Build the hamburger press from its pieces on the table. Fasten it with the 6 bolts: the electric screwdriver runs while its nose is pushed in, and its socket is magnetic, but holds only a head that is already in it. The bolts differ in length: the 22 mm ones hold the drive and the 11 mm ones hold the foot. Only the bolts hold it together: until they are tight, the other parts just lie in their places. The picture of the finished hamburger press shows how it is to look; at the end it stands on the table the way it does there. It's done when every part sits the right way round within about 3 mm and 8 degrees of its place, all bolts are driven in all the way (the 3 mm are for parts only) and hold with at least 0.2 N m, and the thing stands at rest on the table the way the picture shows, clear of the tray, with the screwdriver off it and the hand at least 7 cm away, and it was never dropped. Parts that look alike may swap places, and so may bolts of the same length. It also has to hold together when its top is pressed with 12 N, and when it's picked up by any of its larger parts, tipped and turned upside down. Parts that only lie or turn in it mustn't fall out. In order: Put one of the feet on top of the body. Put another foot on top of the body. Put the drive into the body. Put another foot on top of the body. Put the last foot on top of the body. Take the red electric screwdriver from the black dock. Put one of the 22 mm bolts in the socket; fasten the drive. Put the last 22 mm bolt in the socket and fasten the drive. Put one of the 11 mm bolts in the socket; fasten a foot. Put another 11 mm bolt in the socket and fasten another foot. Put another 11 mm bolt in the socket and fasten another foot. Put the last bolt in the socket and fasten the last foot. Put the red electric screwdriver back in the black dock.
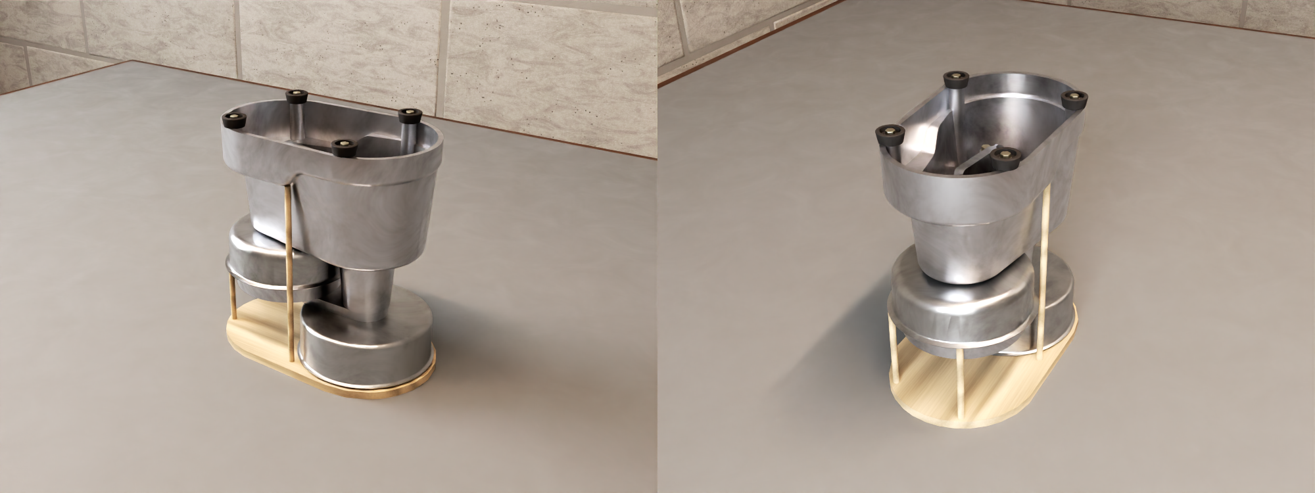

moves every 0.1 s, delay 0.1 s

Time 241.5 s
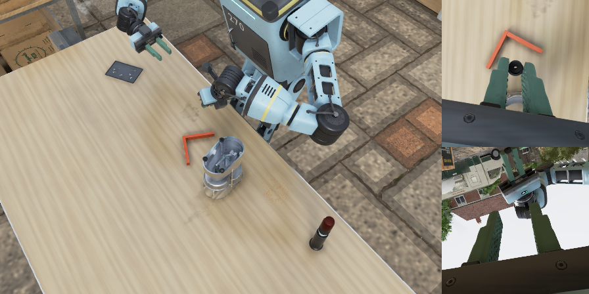C556 R456737511568512427574494567032e427741627 L495759467471591531583508556016e582722423

L535524462498460478500
L535523463496459480500
L534522464495460482500
L532520466494463485500e516496503
L528517470494467488500
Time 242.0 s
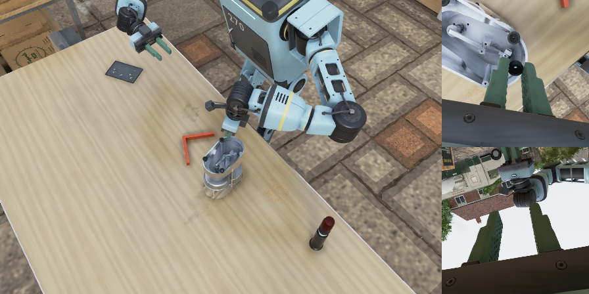C556 R456737511568512427574494567032e427741627 L513772447491599508521494598016e594720424

L522512476494474491500
L515508484495482494500
L508505491497490497500
L503503496499496499500
hold
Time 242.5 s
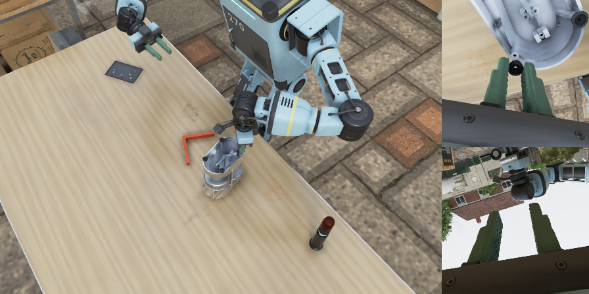C556 R456737511568512427574494567032e427741627 L521776439499600500491500600016e597720425

L500500500500500500500
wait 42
L500502500
L500507500
L500512500
L499514500500499500500
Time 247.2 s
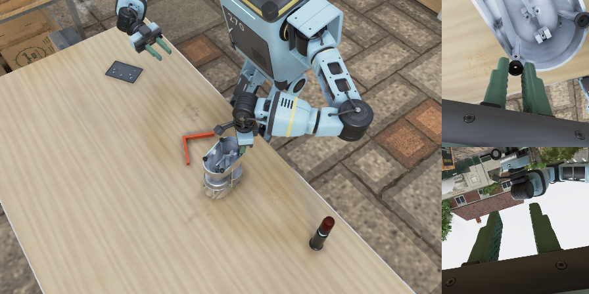C556 R456737511568512427574494567032e427741627 L521777439499600500491500600016e597721425

L499512500
L500507500
L500504500
hold
hold
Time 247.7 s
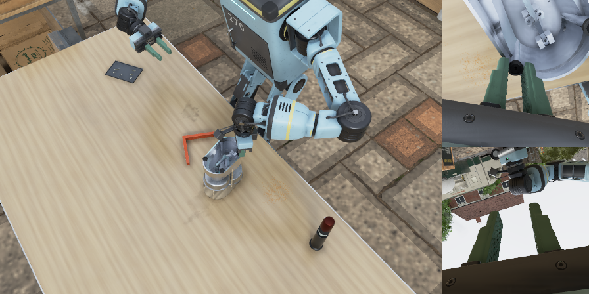C556 R456737511568512427574494567032e427741627 L520783439499600500490500599016e597723425

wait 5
L500500500500500500514
L500500500500500500512
hold
hold
L500498500
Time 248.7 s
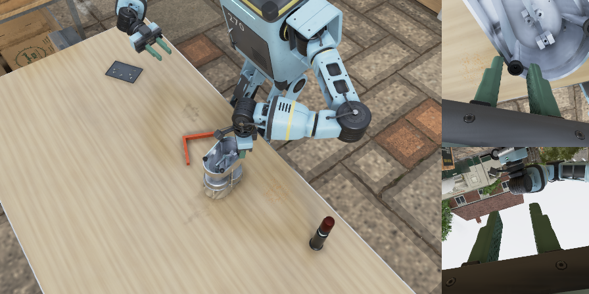C556 R456737511568512427574494567032e427741627 L520783439499600500490500599028e597723425

L500490500
L500483500
L500479499
L500480500
L500487500
